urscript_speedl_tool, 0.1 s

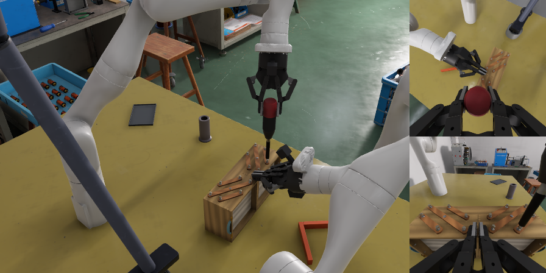R 123 801 889, -76 37 53, 57 0 82, 4. L 149 626 966, -8 87 -49, -99 0 16, 35. Camera 945, -2 60 80, 100 4 0

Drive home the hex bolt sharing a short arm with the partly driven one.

speedl(in_tool([0.000, 0.000, 0.000, 0.00, 0.00, 0.00]), a=5) # right
rq_move(234) # right
speedl(in_tool([-0.009, 0.003, 0.025, 0.00, 0.00, 0.00]), a=5) # left
rq_move(194) # left
